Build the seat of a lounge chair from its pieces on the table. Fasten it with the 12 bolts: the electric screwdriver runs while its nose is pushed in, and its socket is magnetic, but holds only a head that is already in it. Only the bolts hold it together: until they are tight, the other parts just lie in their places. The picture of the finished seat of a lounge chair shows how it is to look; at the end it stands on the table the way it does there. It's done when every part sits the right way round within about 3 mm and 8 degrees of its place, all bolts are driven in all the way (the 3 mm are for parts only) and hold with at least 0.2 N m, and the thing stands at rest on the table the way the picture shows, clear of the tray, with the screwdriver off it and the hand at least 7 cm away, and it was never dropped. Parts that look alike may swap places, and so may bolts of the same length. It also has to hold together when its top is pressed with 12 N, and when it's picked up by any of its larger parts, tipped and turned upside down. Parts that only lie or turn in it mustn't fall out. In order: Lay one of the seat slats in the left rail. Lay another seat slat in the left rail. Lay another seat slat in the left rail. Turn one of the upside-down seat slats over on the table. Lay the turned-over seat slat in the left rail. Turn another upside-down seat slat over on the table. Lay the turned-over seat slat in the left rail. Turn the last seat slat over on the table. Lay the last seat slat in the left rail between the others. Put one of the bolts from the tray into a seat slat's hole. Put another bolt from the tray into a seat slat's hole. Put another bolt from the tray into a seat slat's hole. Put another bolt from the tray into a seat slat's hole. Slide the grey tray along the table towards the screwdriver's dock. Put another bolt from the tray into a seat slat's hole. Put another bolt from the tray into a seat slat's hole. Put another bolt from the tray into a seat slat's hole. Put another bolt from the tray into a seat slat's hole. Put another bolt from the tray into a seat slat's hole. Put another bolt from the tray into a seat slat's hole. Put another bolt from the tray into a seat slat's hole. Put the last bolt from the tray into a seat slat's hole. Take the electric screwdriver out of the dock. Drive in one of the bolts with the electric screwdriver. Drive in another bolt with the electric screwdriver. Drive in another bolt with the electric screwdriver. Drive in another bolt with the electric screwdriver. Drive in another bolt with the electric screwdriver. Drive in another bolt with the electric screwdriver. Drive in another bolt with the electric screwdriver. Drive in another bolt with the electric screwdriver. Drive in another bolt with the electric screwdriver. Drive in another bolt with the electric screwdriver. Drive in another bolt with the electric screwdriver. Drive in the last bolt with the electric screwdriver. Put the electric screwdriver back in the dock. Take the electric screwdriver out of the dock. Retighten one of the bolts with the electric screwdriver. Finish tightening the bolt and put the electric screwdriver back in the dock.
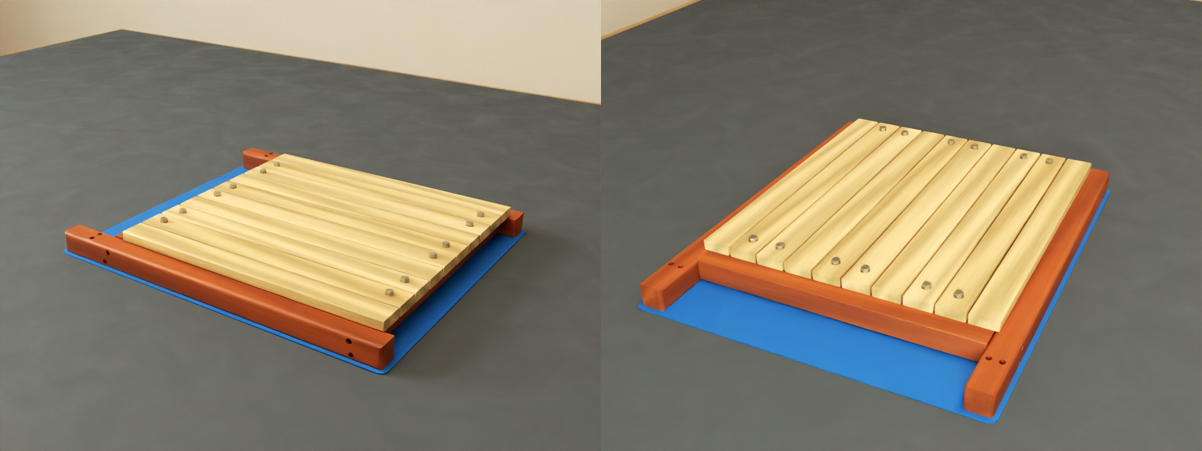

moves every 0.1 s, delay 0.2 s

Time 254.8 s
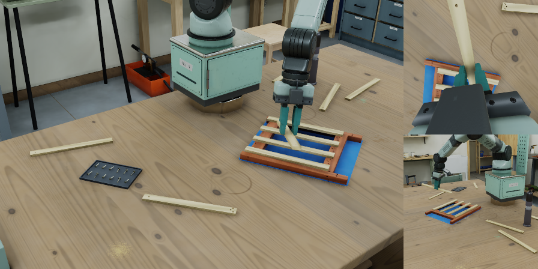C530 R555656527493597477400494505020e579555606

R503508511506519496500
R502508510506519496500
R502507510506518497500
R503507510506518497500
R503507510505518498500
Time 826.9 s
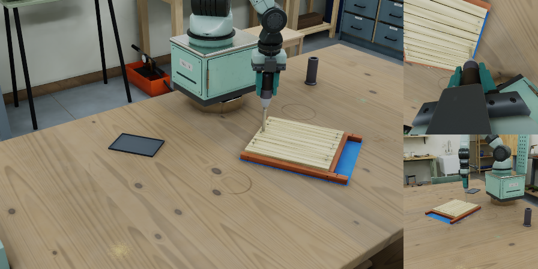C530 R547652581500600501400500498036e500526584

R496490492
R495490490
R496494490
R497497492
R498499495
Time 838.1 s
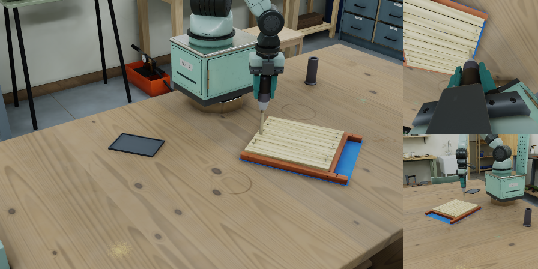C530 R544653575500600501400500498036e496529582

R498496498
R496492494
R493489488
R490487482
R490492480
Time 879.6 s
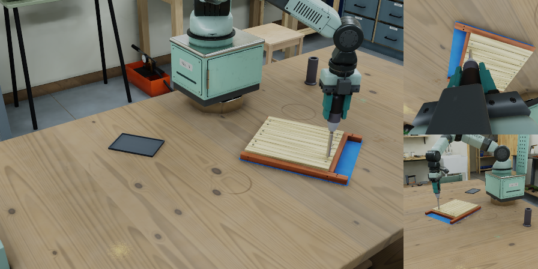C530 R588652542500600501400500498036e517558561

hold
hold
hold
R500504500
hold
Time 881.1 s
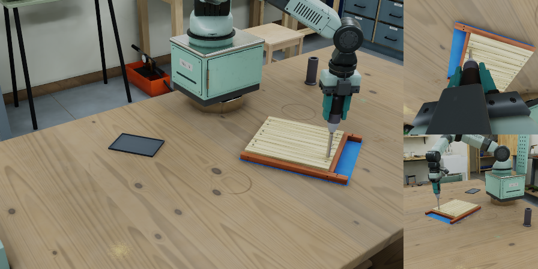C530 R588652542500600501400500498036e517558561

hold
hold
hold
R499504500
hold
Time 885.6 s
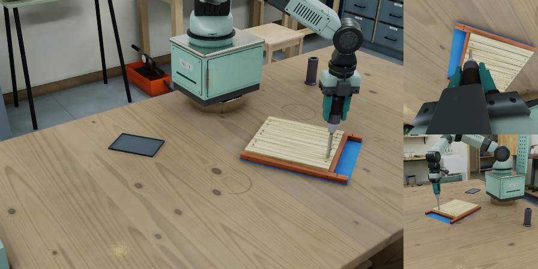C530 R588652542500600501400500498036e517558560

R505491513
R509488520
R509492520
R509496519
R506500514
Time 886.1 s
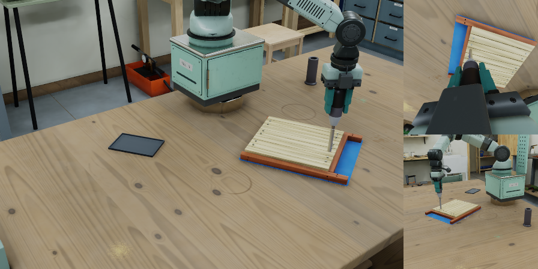C530 R591649547500600501400500498036e519555562

R503501508
R501501502
hold
hold
R500499500
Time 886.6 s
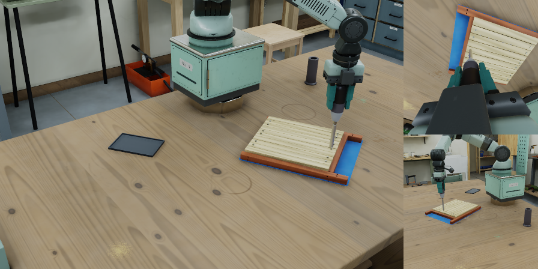C530 R593650552500600501400500498036e521554563

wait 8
R500500500
R500502500
R500503500
R501503501
R500503501
R500504501
hold
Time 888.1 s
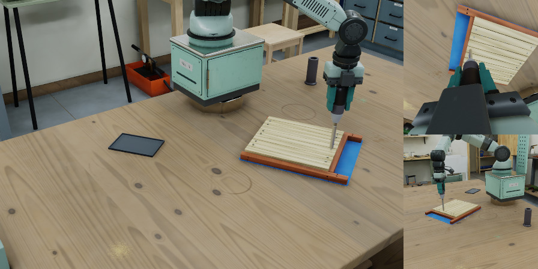C530 R593651552500600501400500498036e522555563

R500504500
hold
hold
hold
hold
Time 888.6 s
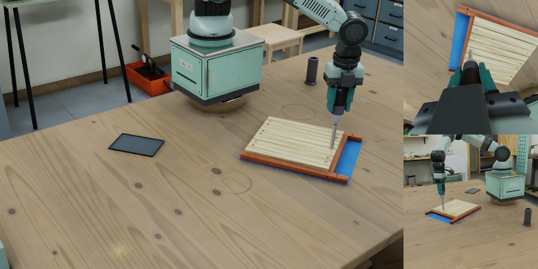C530 R593651552500600501400500498036e522555563

hold
R499502500
hold
hold
hold
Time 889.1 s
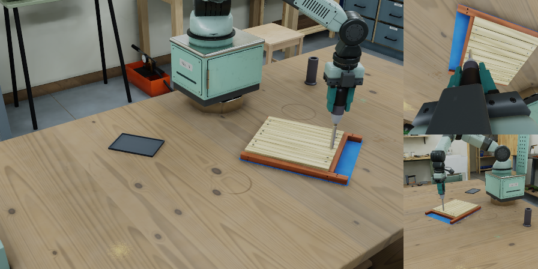C530 R593651552500600501400500498036e522555563

hold
hold
hold
hold
hold
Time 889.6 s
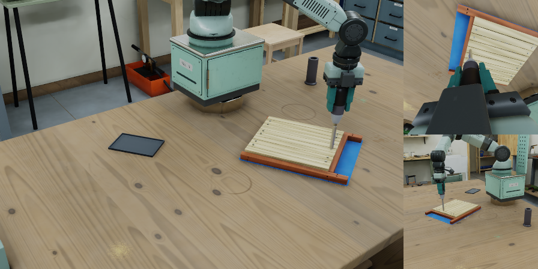C530 R593651552500600501400500498036e522555563

R499503500
R499504500
hold
hold
hold
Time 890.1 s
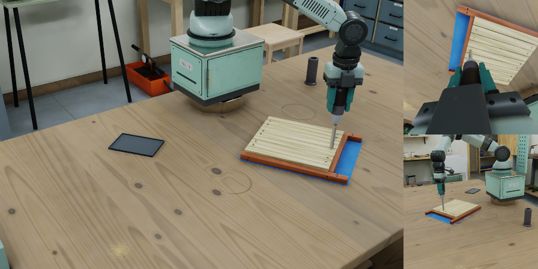C530 R593651552500600501400500498036e522555563

hold
hold
R499504500
hold
R499503500
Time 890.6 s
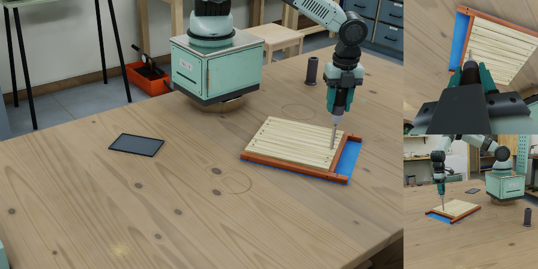C530 R593651552500600501400500498036e522555563

hold
R499503500
hold
R499504500
hold
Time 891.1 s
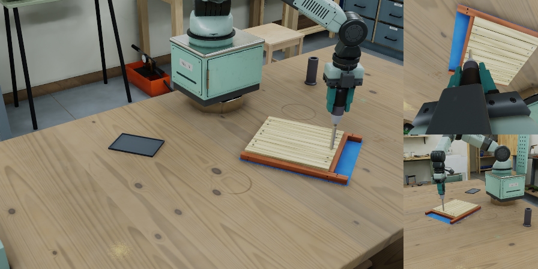C530 R593652552500600501400500498036e521555563

hold
hold
hold
hold
hold
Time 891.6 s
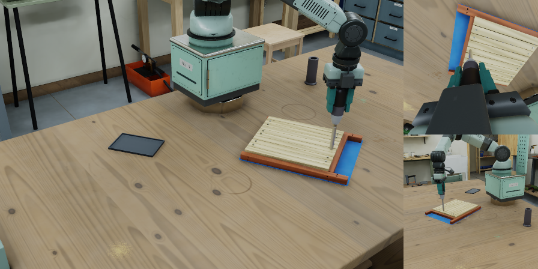C530 R593652552500600501400500498036e522555562

hold
R499504500
hold
hold
hold
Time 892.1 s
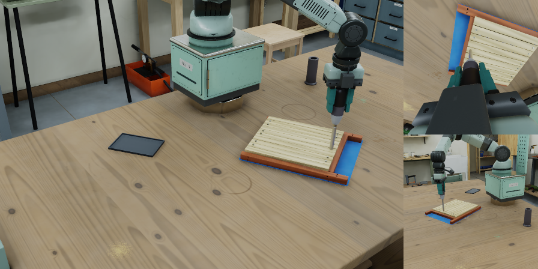C530 R593652552500600501400500498036e522556562

hold
hold
hold
hold
hold
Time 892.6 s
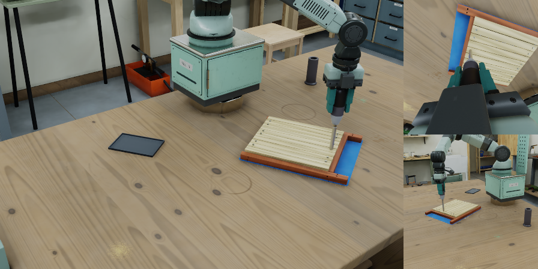C530 R593652552500600501400500498036e522556562

R499504500
hold
hold
hold
hold
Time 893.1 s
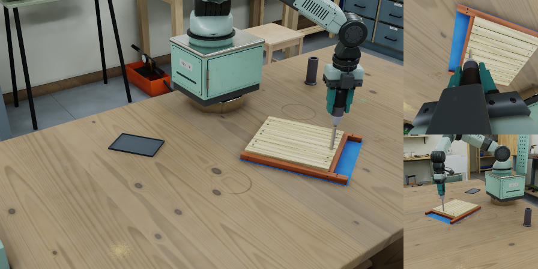C530 R593652552500600501400500498036e522556562

hold
hold
R499504500
hold
hold
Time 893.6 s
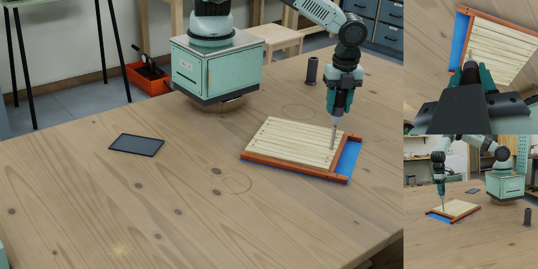C530 R593652552500600501400500498036e522556562

hold
hold
hold
hold
R499504500
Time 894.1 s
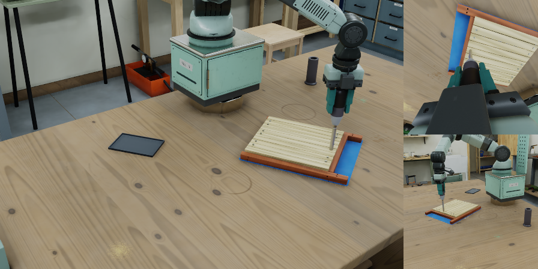C530 R593653552500600501400500498036e522556562

hold
R499503500
hold
hold
hold
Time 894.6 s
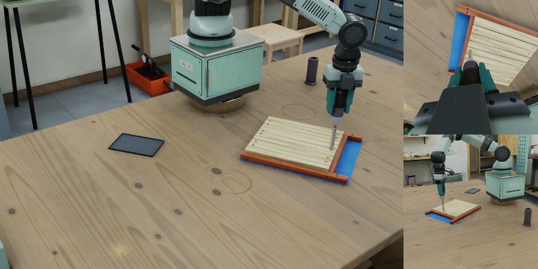C530 R593653552500600501400500498036e522556562

hold
hold
hold
hold
hold
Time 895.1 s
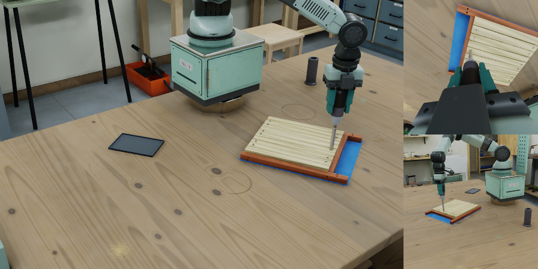C530 R593653552500600501400500498036e522556562

hold
hold
hold
hold
hold
hold
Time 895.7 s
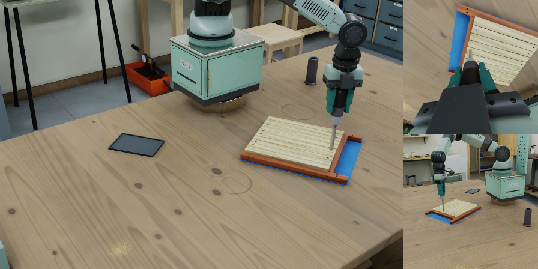C530 R593653552500600501400500498036e522556562

hold
hold
hold
hold
hold
hold
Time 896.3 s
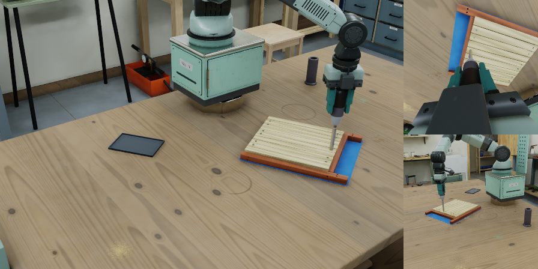C530 R593653552500600501400500498036e522556562

hold
R499501500
R499498501
R500495503
R502493505
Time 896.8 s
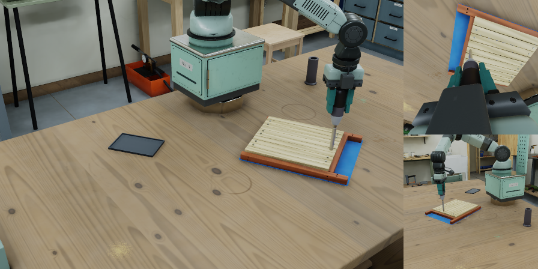C530 R593652552500600501400500498036e522555562

R505490508
R506491510
R505494510
R504497508
R503500505
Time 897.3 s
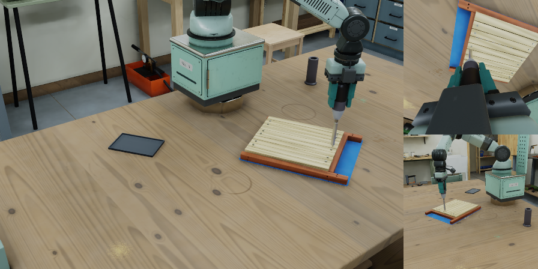C530 R595649555500600501400500498036e523554564

hold
R500500501
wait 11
R500501500
R501503500
R501504500
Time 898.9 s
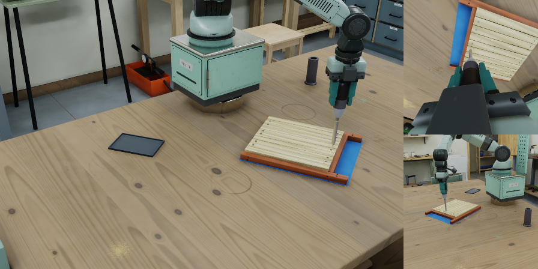C530 R596649557500600501400500498036e524553564

R500504500
R499503500
R499503500
R499503500
R499504500
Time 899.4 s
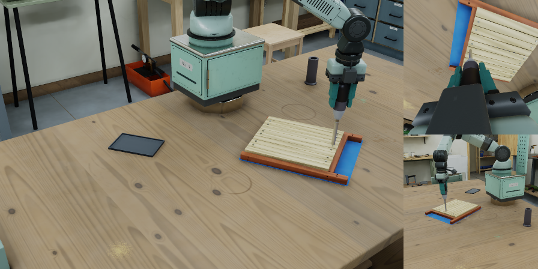C530 R596651557500600501400500498036e524554564

hold
hold
R499502500
hold
hold
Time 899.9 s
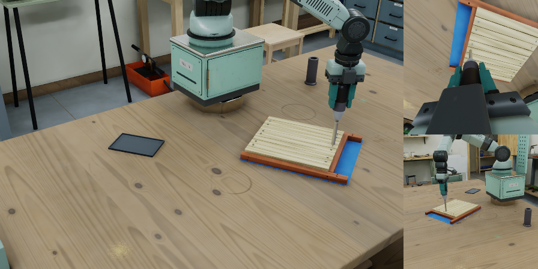C530 R596651557500600501400500498036e524554564

hold
R500502500
hold
R500503500
hold
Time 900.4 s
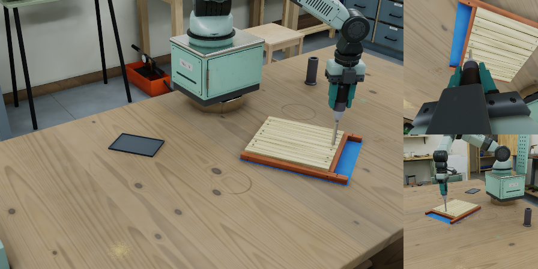C530 R596651557500600501400500498036e524554564

hold
hold
hold
hold
hold
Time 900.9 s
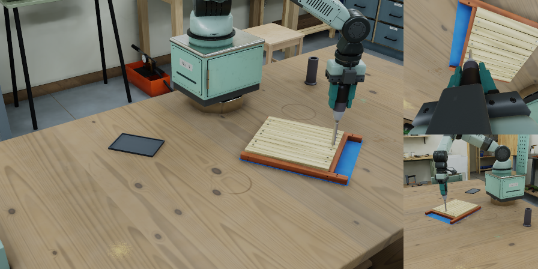C530 R596651557500600501400500498036e524554564

R499503500
hold
hold
hold
R500503500
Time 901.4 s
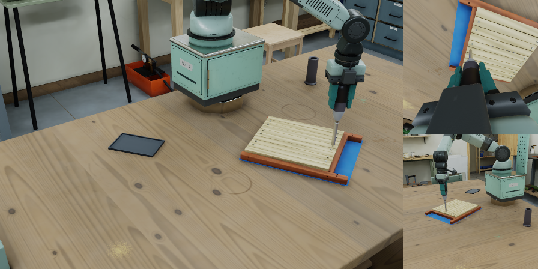C530 R596651557500600501400500498036e524554564

hold
R499503500
R499503500
hold
hold
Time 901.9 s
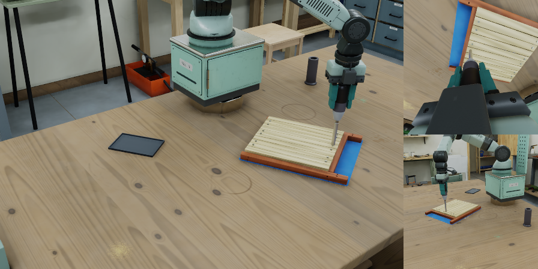C530 R596652557500600501400500498036e524554564

hold
R499503500
hold
hold
R500503500
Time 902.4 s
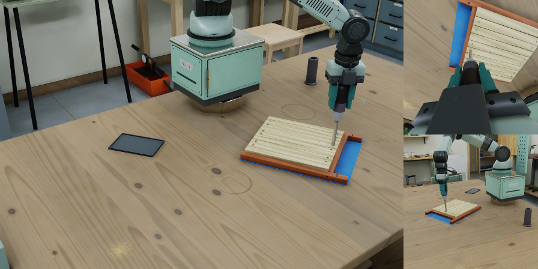C530 R596652557500600501400500498036e524554564

hold
hold
R499503500
hold
hold
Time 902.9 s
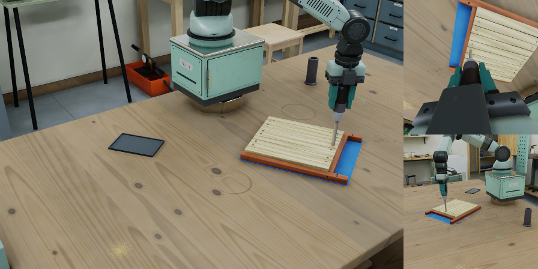C530 R596652557500600501400500498036e524555564

hold
R499503500
hold
hold
R500503500
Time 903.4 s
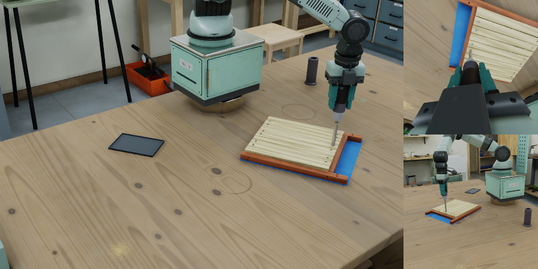C530 R596652557500600501400500498036e524555563

hold
hold
R499503500
hold
hold
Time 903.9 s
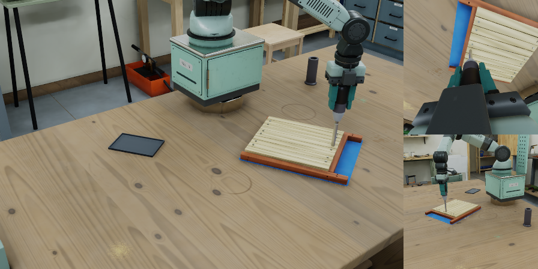C530 R596652557500600501400500498036e524555563

R499503500
hold
hold
hold
R500503500
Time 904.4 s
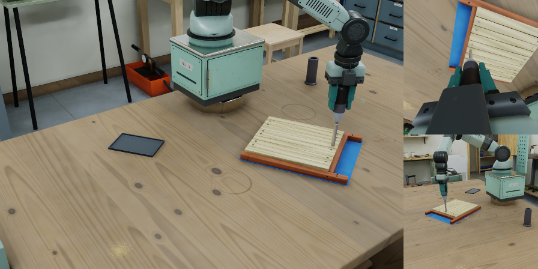C530 R596652557500600501400500498036e524555563

hold
hold
R499503500
hold
hold
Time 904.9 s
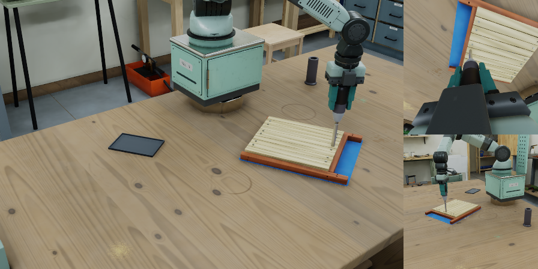C530 R596653557500600501400500498036e525555563

hold
R499504500
hold
R499503500
hold
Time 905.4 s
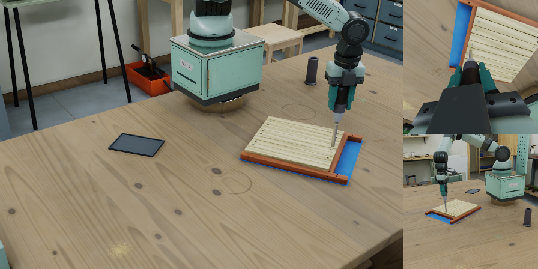C530 R596653557500600501400500498036e524555563

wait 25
R500502500
R500500500
R501496503
R502492507
R505490513
R509488520
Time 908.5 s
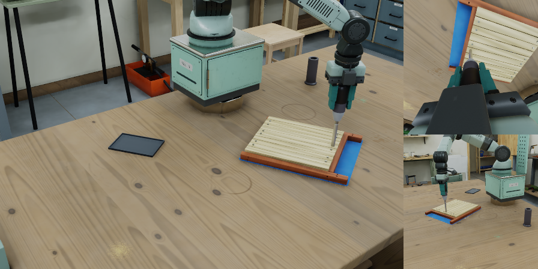C530 R596652557500600501400500498036e525554564

R509492520
R509496519
R506500513
R504501507
hold
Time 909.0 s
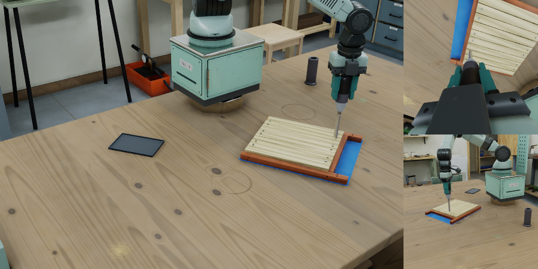C530 R600648566500600501400500498036e528551566

hold
R500500500
hold
R500499500
hold
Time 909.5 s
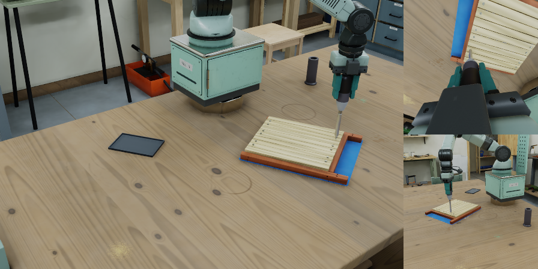C530 R601649568500600501400500498036e529551567

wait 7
R500500500
R500502500
R500505501
R500505501
R500504500
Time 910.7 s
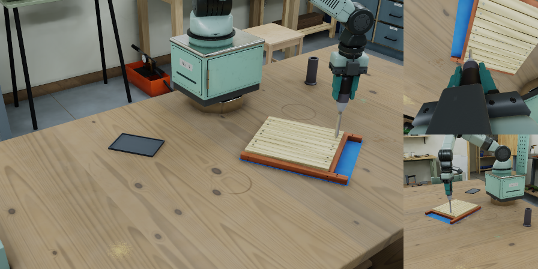C530 R601650568500600501400500498036e529551566

hold
hold
R499503500
R499503500
hold
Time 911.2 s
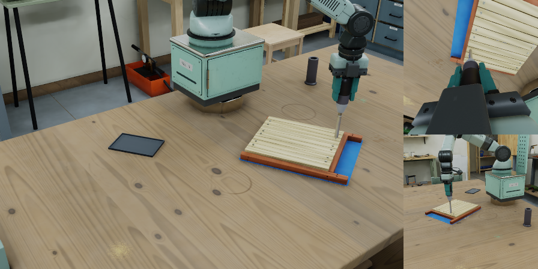C530 R601651568500600502400500498036e530552566

hold
R500502500
hold
hold
R500503500
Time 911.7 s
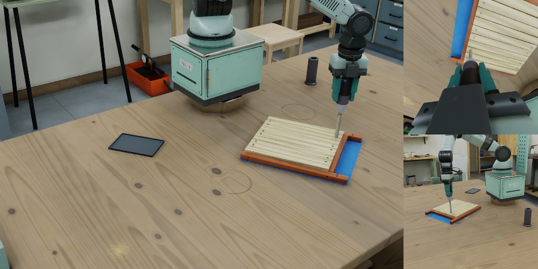C530 R601651568500600502400500498036e529552566

hold
hold
hold
hold
hold
